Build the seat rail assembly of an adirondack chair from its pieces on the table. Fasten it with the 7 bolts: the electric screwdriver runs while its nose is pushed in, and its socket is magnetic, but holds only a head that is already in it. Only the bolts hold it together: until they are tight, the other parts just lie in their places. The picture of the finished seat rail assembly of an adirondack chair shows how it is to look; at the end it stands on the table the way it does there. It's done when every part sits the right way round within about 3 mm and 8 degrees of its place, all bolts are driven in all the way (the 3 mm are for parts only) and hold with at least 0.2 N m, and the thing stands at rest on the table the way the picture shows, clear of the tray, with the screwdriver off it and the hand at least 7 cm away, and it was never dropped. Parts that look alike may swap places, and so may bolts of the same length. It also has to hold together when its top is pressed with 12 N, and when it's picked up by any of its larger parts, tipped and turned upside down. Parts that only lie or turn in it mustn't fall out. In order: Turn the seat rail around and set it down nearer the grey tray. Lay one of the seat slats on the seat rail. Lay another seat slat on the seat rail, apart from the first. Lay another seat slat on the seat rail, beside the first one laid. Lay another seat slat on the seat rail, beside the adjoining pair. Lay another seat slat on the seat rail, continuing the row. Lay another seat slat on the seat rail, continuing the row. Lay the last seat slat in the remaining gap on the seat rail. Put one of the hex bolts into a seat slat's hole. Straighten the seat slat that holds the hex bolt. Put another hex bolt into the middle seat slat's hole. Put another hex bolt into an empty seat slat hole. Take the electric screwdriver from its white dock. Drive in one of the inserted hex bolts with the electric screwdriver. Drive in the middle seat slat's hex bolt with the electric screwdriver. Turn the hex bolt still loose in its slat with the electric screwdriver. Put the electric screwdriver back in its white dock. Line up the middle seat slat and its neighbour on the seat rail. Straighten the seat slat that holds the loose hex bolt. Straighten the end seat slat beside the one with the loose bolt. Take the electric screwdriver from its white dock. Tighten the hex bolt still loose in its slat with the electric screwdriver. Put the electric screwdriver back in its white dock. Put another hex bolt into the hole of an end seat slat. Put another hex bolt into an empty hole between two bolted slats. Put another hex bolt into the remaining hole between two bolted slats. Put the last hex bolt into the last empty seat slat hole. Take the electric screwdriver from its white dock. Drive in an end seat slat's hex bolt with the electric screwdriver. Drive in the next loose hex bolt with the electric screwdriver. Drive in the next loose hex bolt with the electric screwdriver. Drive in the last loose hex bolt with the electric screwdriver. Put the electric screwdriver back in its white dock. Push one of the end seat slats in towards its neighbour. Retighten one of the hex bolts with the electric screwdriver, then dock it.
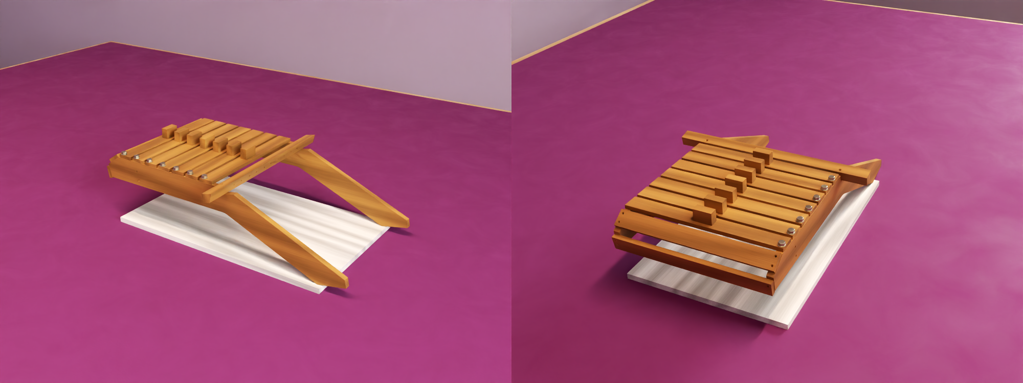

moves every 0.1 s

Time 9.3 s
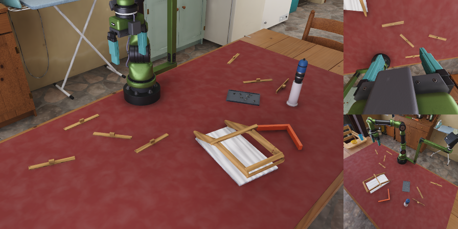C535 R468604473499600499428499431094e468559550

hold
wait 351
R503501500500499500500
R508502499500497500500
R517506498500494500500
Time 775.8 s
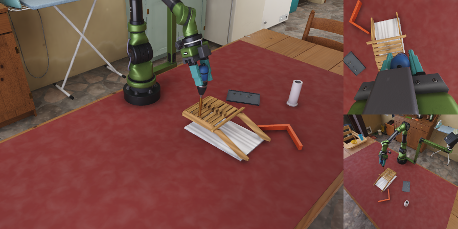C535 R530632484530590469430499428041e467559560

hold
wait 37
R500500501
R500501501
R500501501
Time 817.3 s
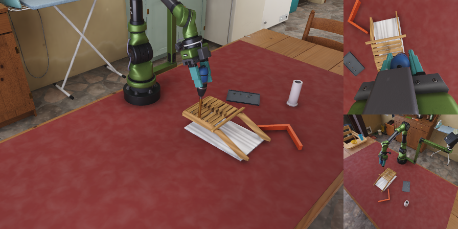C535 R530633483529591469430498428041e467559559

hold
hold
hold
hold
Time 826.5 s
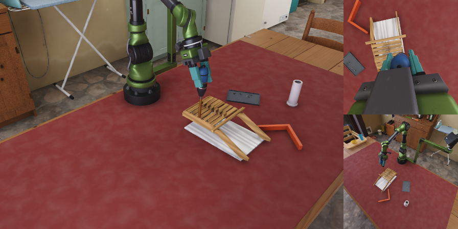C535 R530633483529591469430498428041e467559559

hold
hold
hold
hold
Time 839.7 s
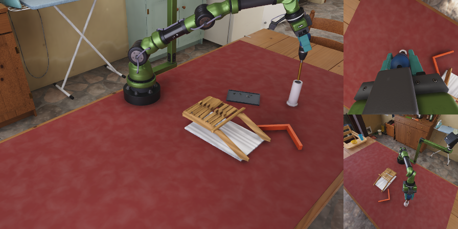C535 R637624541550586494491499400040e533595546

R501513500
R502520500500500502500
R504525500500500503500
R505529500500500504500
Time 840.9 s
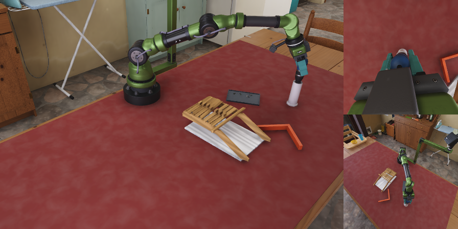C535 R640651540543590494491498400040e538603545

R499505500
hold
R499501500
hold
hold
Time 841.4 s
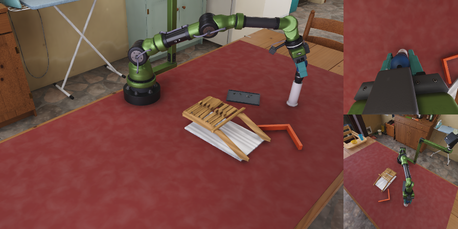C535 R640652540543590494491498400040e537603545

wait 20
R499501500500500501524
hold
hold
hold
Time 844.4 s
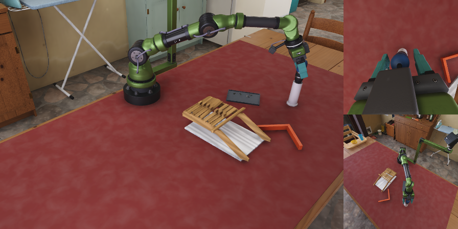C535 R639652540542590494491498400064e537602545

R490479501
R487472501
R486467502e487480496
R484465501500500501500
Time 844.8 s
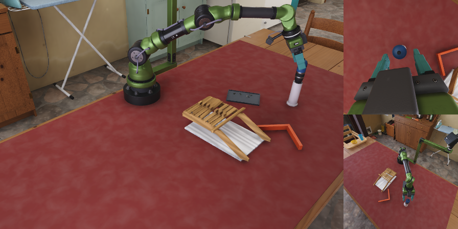C535 R635642541543590494491498400064e532594544

R481466498500501502464
R475474492501503505500
R470485486501505508500
R463498479502507512500
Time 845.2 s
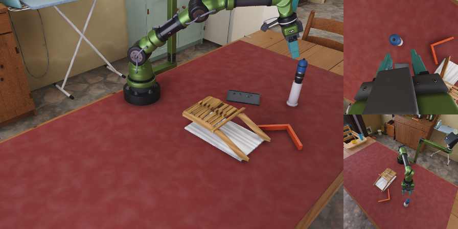C535 R624629538536593493487498401043e526586542

R457508474503509516500
R455513472504510517500
R455514473504510517500
R454516473505510518500
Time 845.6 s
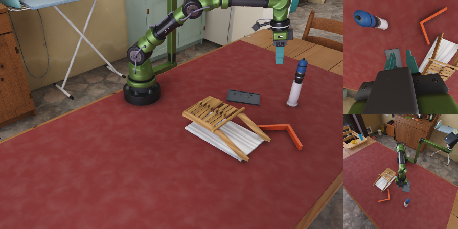C535 R608633528517598494476499403028e520582538

R453518472506511518500
R453519472506511517500
R453520473507511517500
R454520475508510517500
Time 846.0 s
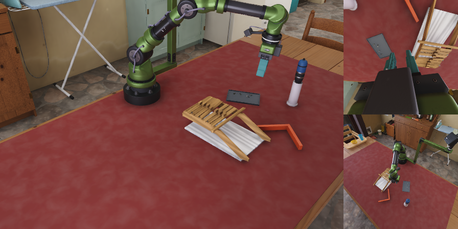C535 R585641515489599504459499409028e517580532

R456520477508510516500
R459519477509511516500
R461519475509511516500
R460521475510510515500
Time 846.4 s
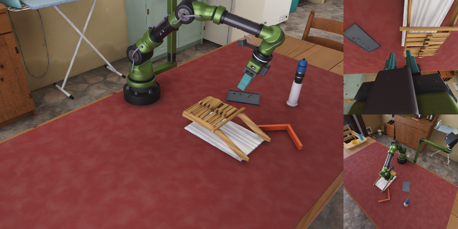C535 R567649505468593520445499416028e516583525

R458522476510510514500
R460520478510510513500
R465517481509508511500
R474512486507506508500
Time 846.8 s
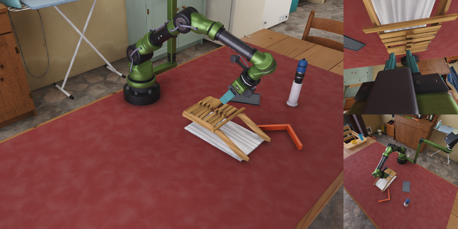C535 R552657497457583536435500424028e514589515

R483508490505504506500
R492505495
hold
hold
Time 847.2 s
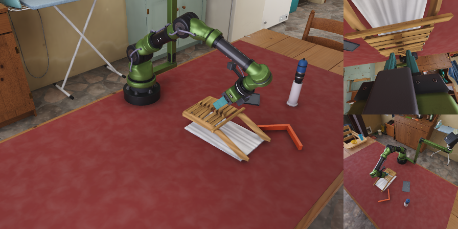C535 R546660493453577543432500427028e514591513

hold
R500500500
hold
R500500500500501500500
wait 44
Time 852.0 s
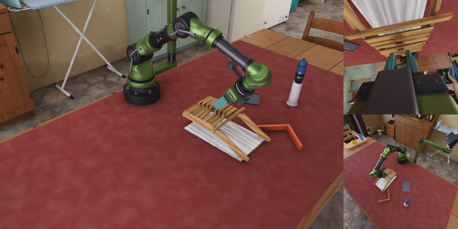C535 R546660493454577544431500428028e514591513

R498500502500499500500
R495502505
R490503508500497500500
R486503511500496500500
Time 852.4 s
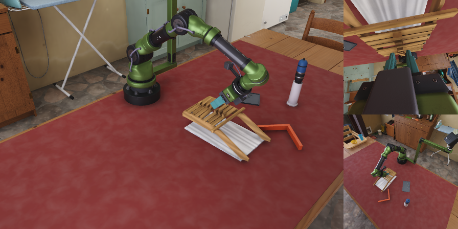C535 R544661495453577543433500426028e513589514

R484504513500496500500
R486505513500497500500e490488504
R490507510500498500500
R495509505
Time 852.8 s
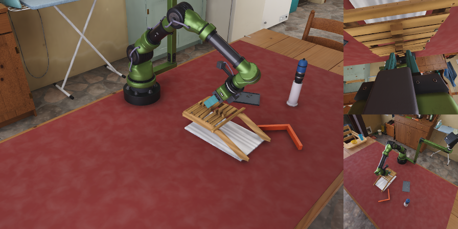C535 R538664500451577540436500423028e509584516

R498511501
R500511499
R500510499
R500508499500499500500
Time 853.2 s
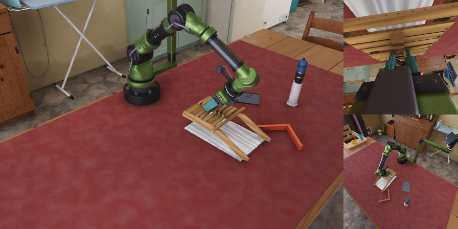C535 R538667500451577541436500423028e510585515

R499507499500499500486
hold
hold
R499507500
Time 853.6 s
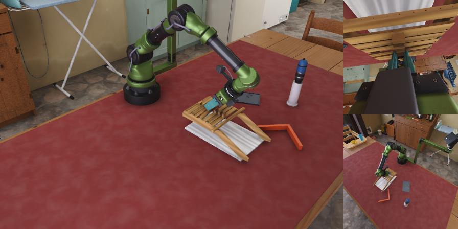C535 R538667500451577540437500423018e510585515

hold
hold
R498507500500500500496
hold
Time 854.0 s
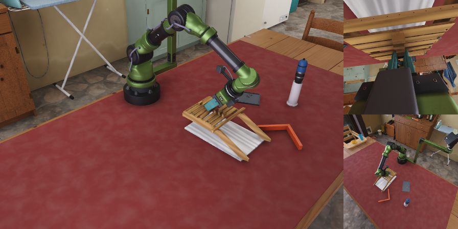C535 R538667500451577541437500423018e510585515

hold
hold
hold
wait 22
R498506500
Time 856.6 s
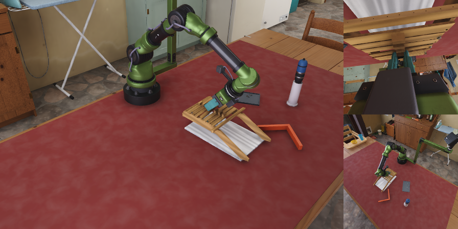C535 R538667500451577541436500423017e510586515

R498504499
R498502499
R498501499
R498500498
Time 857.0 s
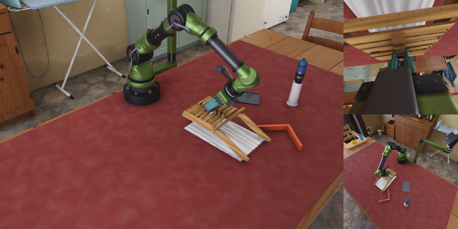C535 R538667500451577541437500423017e510585515

R499500498
R501500498
R502500498
R502500498
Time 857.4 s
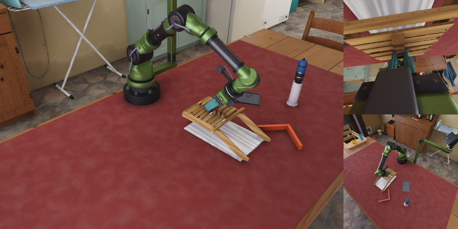C535 R538667500450577541436500423017e510586514

R502500499
R502501499
hold
hold
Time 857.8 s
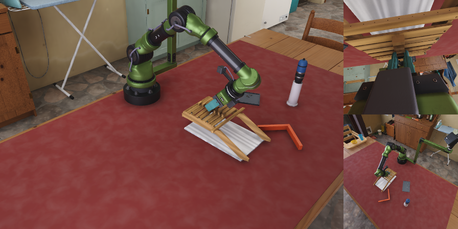C535 R538667499450577541436500423017e511586514

hold
hold
hold
hold
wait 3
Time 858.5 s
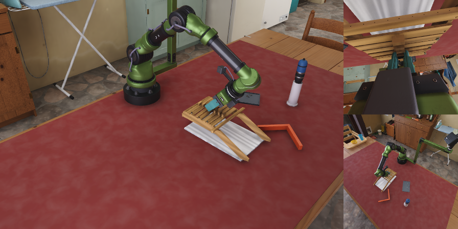C535 R538667499450577541436500423017e511586514

R501501500500499500515
R501501500500499500509
hold
hold
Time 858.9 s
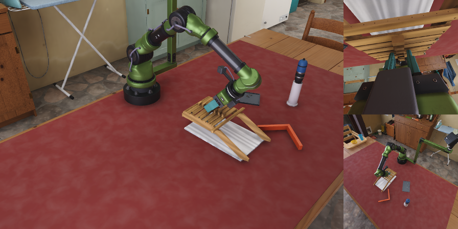C535 R539667499450577540437500423032e511587514

hold
hold
hold
R500498500
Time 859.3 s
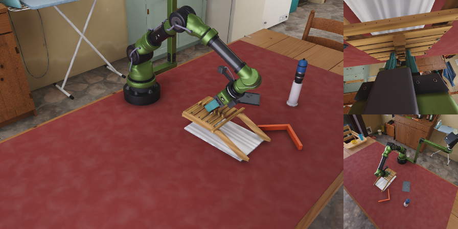C535 R539667499450577541437500422027e511587514

R499494500
R501489499499501499500
R503486497
R508486492500503500500
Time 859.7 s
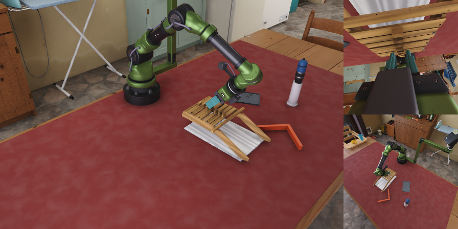C535 R540662498451577540436500423026e510585515

R515489488501506500500
R516494487500506500500
R513497490500504500500
R508499494500503500500
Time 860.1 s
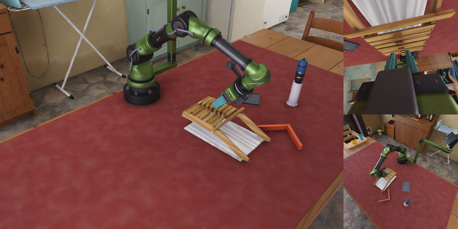C535 R546660493454577544430500428026e513590512

R503500497
hold
R500500500
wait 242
R500500500500500500505
R497501502500499500500
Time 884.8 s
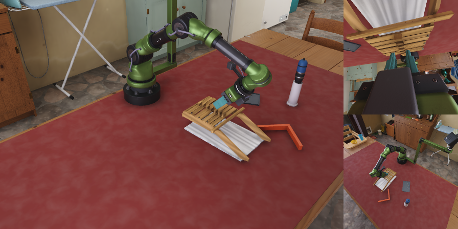C535 R546660493455577545430500429026e513591512

R494502505
R489503509500498500500
R485504511500497500497
R485507511500497500500
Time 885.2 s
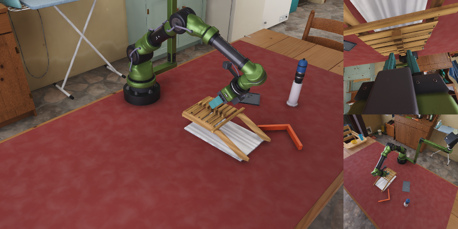C535 R542661496453577543432500427031e511587514

R489508509500498500500
R494509506500498500507
R497510502
R499509500
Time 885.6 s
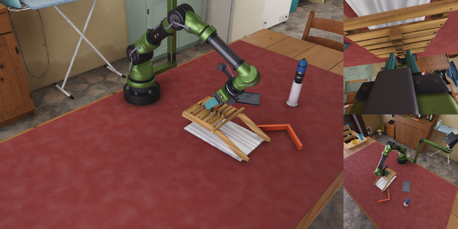C535 R538665499452577542434500425028e510585515

R500506499
hold
R501501500
hold
hold
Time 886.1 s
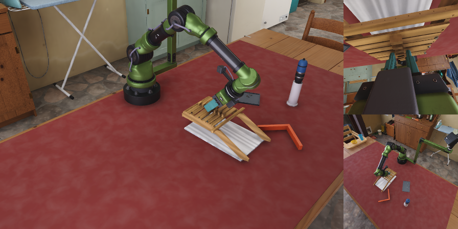C535 R539667499452577542434500425028e510586514

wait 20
R501500500
hold
hold
hold
hold
hold
hold
hold
hold
hold
hold
hold
hold
hold
hold
hold
hold
hold
R500500500500500500486
hold
hold
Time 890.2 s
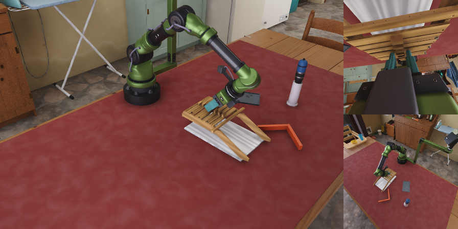C535 R539667499452577542434500425021e510586514

hold
hold
hold
R500500500500500500496
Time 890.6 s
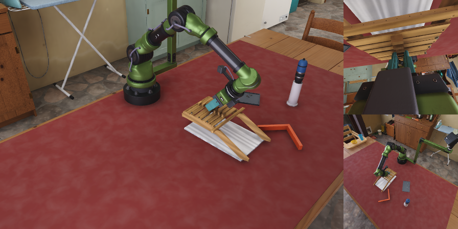C535 R539667499452577542434500425017e510586514

hold
hold
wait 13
R500500500500501500500
hold
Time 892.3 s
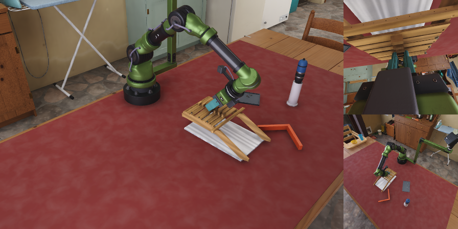C535 R539667499452577542434500425017e510586514

R500500500500502500500
R501500500500503500500
hold
hold
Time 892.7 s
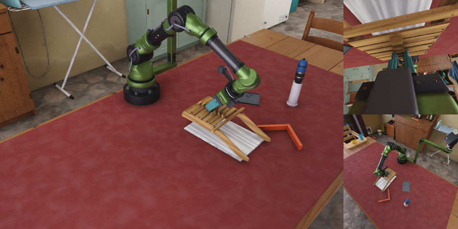C535 R539667499453577543432500427017e510586514

hold
hold
hold
hold
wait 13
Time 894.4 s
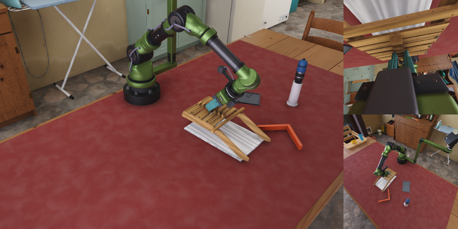C535 R539667499453577543432500427017e510586514

hold
hold
hold
hold
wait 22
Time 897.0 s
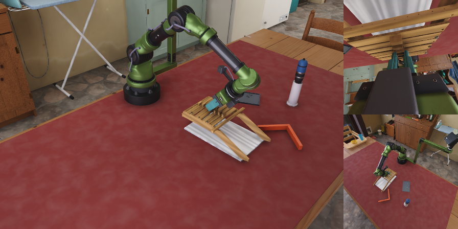C535 R539667499453577543432500427017e510586514

hold
hold
hold
hold
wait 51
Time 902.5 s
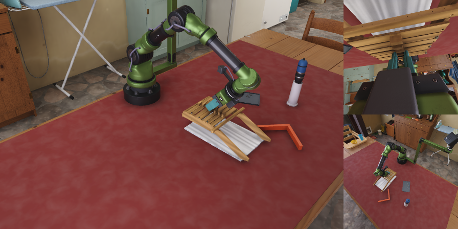C535 R539667499453577543432500427017e510586514

hold
hold
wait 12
R501500500500501500500
R501500500500502500500
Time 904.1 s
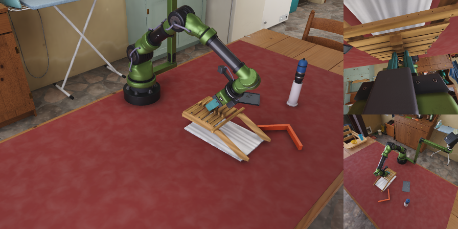C535 R539667499454577543431500427017e510586514

hold
hold
hold
hold
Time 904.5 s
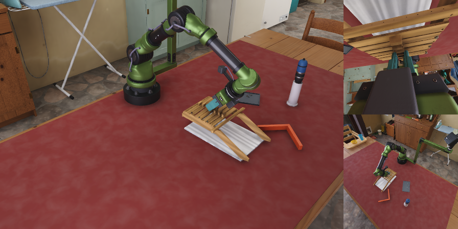C535 R539667499454577544431500428017e510586514

hold
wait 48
R501499500500501500500
hold
R500499499500501500500
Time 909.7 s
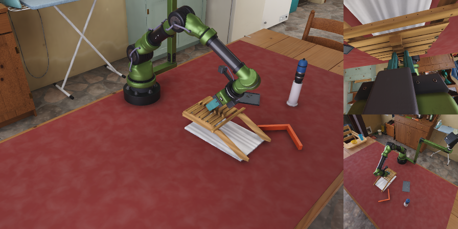C535 R540667499454577544430500428017e510586514

R500500499500501500500
hold
hold
hold
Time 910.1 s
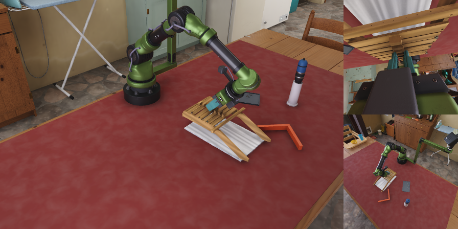C535 R539667499455577545430500429017e510586514

hold
hold
hold
hold
hold
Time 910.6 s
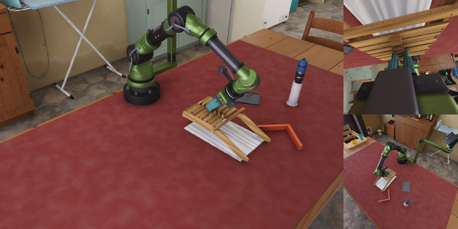C535 R539667499455577545430500429017e510586514

hold
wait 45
R500499500500500500515
R500499500500500500509
hold
